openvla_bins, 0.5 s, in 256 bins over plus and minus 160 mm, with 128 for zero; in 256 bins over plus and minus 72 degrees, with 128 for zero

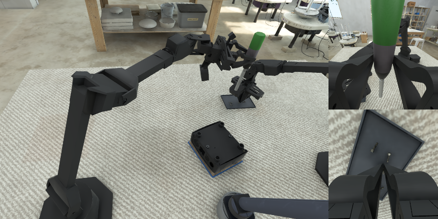R 376 -42 901, -2 67 74, 59 61 -53, 2. L 274 -167 585, 98 16 13, -3 73 -68, 32. Camera 625, 5 -68 -73

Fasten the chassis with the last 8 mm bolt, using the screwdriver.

127 127 123 126 127 128 0 128 128 128 128 128 128 107
